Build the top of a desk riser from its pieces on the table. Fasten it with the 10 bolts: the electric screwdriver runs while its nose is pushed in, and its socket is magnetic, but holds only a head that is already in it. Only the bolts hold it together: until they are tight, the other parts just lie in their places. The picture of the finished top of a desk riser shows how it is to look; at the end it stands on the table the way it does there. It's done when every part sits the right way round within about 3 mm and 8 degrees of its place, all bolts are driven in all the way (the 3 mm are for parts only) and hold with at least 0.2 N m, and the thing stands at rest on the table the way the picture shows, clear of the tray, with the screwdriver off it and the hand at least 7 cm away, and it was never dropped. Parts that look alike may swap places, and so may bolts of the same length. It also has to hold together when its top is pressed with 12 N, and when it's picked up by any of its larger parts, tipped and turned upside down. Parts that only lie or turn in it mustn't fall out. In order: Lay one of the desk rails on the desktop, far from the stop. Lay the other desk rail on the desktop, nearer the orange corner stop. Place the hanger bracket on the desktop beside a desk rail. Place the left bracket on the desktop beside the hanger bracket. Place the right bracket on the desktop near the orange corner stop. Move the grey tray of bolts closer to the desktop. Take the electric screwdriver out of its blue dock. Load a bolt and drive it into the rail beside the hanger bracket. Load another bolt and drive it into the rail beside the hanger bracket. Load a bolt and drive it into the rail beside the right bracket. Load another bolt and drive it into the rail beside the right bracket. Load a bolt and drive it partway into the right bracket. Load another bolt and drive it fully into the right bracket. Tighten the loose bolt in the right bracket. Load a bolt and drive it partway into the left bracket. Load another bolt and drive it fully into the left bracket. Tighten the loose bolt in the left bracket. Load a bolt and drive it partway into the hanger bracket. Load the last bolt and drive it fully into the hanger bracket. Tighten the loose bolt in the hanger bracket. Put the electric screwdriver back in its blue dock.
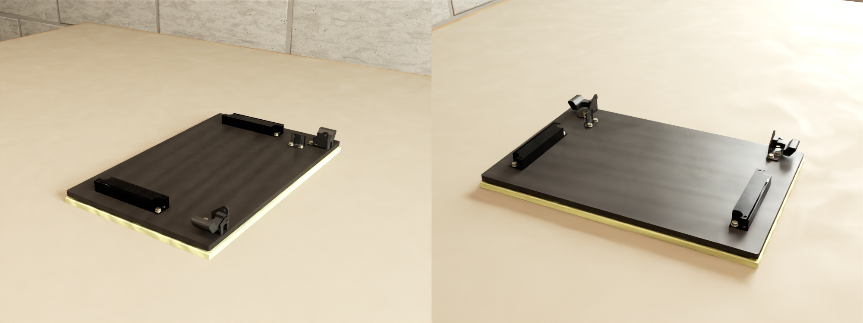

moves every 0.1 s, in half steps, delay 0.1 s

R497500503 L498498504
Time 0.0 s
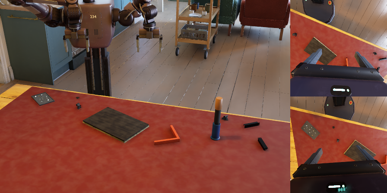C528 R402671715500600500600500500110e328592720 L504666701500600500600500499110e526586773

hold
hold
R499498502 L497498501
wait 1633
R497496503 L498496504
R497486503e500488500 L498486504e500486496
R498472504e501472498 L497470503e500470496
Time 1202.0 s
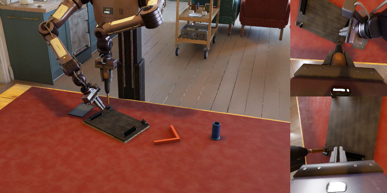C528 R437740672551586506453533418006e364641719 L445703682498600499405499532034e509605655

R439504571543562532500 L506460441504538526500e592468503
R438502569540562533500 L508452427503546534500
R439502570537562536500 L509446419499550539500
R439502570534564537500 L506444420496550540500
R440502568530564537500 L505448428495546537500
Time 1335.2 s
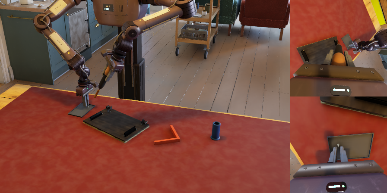C528 R410750700500600500460500408010e356631723 L448682649452587514458463583034e548596663

R501508503
R499510502
R499508502
R501504503
hold
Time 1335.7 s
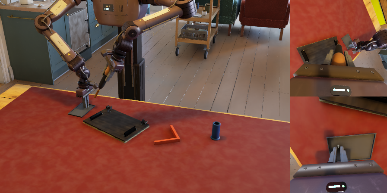C528 R410753700500600500460500408010e357633723 L448682649452587514458463583034e548596663

hold
R500500500500500500490
hold
hold
hold
hold
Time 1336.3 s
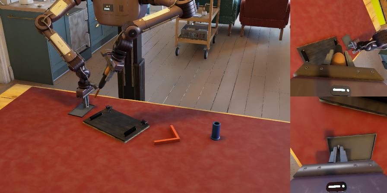C528 R410753700500600500460500408003e358633723 L448682649452587514458463583034e548596663

R499500502
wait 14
R501496503
R501490503
R500478500
R502466496499500497500
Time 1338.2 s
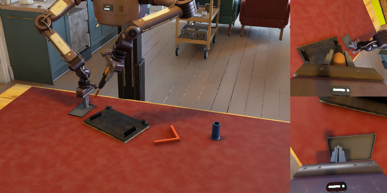C528 R410752700500600500460500408002e357632723 L448682649452587514458463583034e548596663

R504456486498498490500
R510448472495496482500
R513444451491496474500
R517446435488496467500
R520448424487494460500
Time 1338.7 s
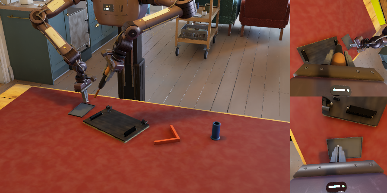C528 R412740693512599496462501407002e351625725 L448682649452587514458463583034e548596663

R523448416484494456500
R523448416482494455500
R523446416482494455500
R524452423485496459500
R529464434488496467500 L501496503
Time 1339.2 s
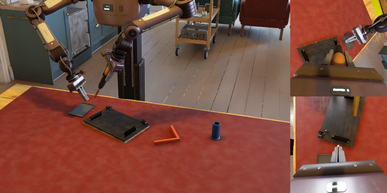C528 R418725670551585484468501405002e346621730 L447682649452587514458463583034e548596663

R532478451491498476500
R531492468493498486500
R525500482495500491500
R518502493
R511504500500500500500
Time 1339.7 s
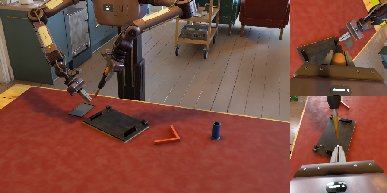C528 R425720657567571479471500404002e350624726 L448682649452587514458463583034e548596663

R504502502
hold
hold
hold
R501498503
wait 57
L498500504
L494504504
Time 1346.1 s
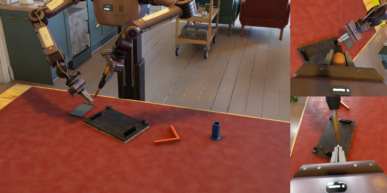C528 R427721656567571479471500404002e351625725 L448682649452587514458463583034e548596663

L491510505
L489512506
L491510505
L496504505
R501496503 L500500504
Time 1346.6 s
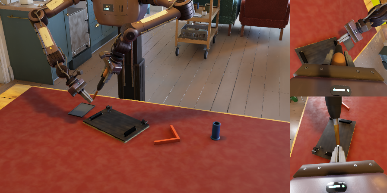C528 R427721656567571479471500404002e351625725 L445685650452587514458463583034e545597662

hold
hold
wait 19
L499498502
hold
L498500504
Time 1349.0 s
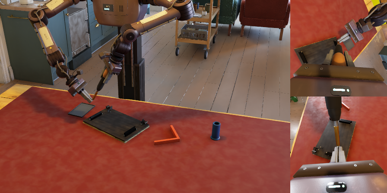C528 R427721656567571479471500404002e350625725 L445686650452587514458463583034e545598662

L498500504502498501500
L498500504503496499500
L499498502507488499500
L499498502512476497500e494502498
L501498503518466495500
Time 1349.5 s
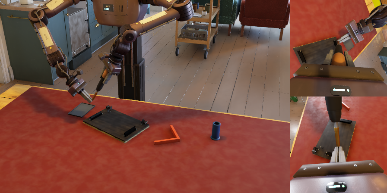C528 R426721657567571479470500404002e350625725 L444686650452587515454461580034e544598661

L501498503519462495500
L501498503519462495500
L499498502520464494500
L499498502520462494500
L501498503520462494500
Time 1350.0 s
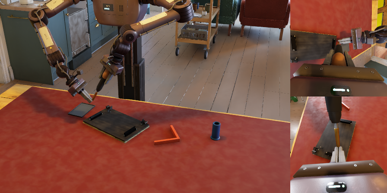C528 R427721656567571479470500404001e351625725 L444687650453587514429453552034e545600662

L501496503519462495500
L501496503520462494500
L501498503520462494500
L501498503520462494500e494504498
L501498503520462494500
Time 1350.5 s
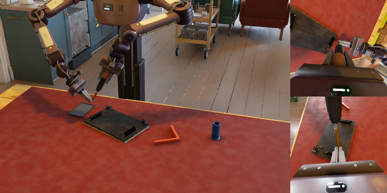C528 R427721656567571479471500404001e351625725 L444687650453587514413452512034e545603662

R499498502 L499496502520462494500
L501498503520462494500
L501498503520462494500
L501498503516470494500
L501498503508484497500
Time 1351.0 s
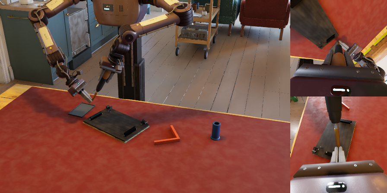C528 R427721656567571479471500404002e351625725 L445687650454588514414460468034e545605662

hold
L501496503495508502500
L501496503493514501500
hold
L501498503497502501500
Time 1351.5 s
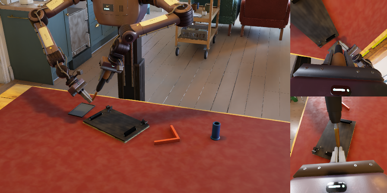C528 R427721656567571479471500404002e351625725 L445687650454588514414460469034e545605662

L501498503
L501496503500500500500
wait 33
L501498503
R501500503500500500515 L499498502
R501500503500500500514
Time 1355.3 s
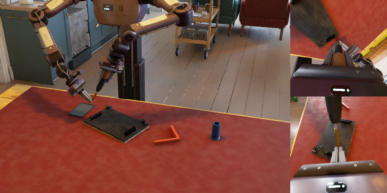C528 R426721656567571479471500404002e351625725 L445687650454588514414460470034e545605662

hold
hold
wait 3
L501498503
hold
hold
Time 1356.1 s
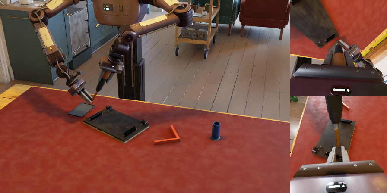C528 R427721656567571479471500404016e351625725 L444687650454588514414460470034e545605662

L501496503
hold
hold
hold
hold
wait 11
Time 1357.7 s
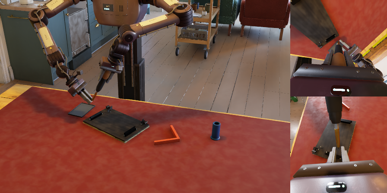C528 R427721656567571479471500404016e351625725 L444687650454588514414460470034e545605662

hold
hold
hold
hold
hold
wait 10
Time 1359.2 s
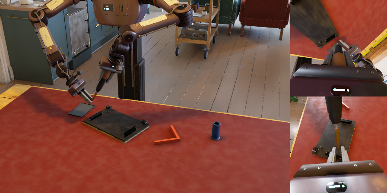C528 R427721656567571479471500404016e351625725 L444687650454588514414460470034e545605662

hold
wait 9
R497494503 L504490502
R491492505 L508484501
R491494507500502500500 L513478506496504498500
R492500509499504502484 L513480514493510495500
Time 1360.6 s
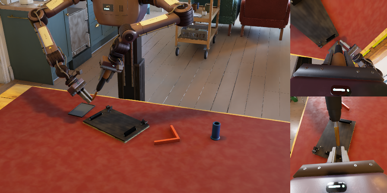C528 R426720657567571479470500404016e350624726 L445686650454588514414460470034e546605663

R506516507500508504500 L511494531487518486500
R523532503502510505500 L507512549482528477500e455482478
R541548500502514505500 L498532569478538471500
R551560498501516507500 L492546579475544467500
R549560497501516507500 L493552577478544466500
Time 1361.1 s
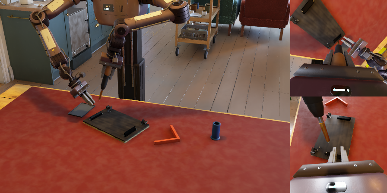C528 R430727657563574475463500407005e353629726 L447688660472596509404472495034e538601659

R538554499502512505500 L494552569483540469500
R523548501501506503500 L497546553489530476500
R511540500499504502500 L498540534493518486500
R504530502 L499528517496510494500
R502522501 L502516505
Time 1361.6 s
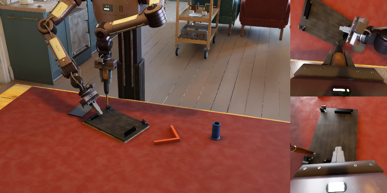C528 R438742657558576470454500411000e363639723 L445702676498600499404499528034e511605656

R502516501 L504506502
R502512501
R501508503
R501506503
R501504503
